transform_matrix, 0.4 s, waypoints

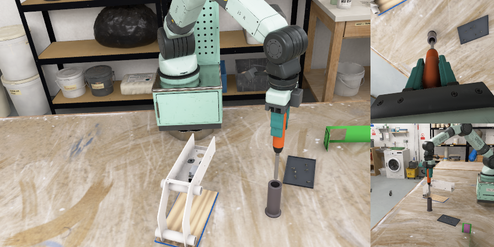R 480 258 1064, 0 0 -100, -87 48 1, 29. Camera 1247 88 1579, -84 -8 -54, -4 100 -8
matrix: -0.484 -0.875 -0.005 0.480 -0.875 0.484 0.004 0.258 -0.001 0.006 -1.000 1.064; gripper: 0.029

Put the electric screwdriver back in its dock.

matrix: -0.485 -0.875 -0.004 0.480 -0.875 0.485 0.005 0.259 -0.003 0.006 -1.000 1.057; gripper: 0.000
